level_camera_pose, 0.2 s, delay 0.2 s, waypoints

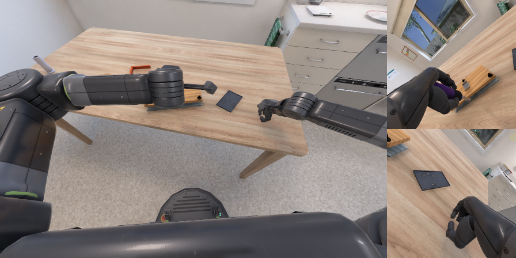R 324 501 384, -1 100 0, 7 0 100, 1, tips 17 36 106, 18 59 108, 7 44 74, -10 40 66, -21 39 60. L -69 333 384, -13 93 34, 4 34 -94, 21, tips 15 -26 124, 23 -59 125, 6 -64 125, -11 -42 57, -22 -42 51. Base. Head -3 53. Camera 558, 0 85 53, 100 0 0
R581625346499600500507500600001t500500500i500500500m500500500r500500500l500500500 L483583346487593534504534406021t500500500i500500500m500500500r500500500l500500500 B500500500 E500500

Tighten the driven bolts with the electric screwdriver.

R581625346498600500507500600000 L480590338490578562510563423006t499477493i498511496m500510495r500500499l501502501
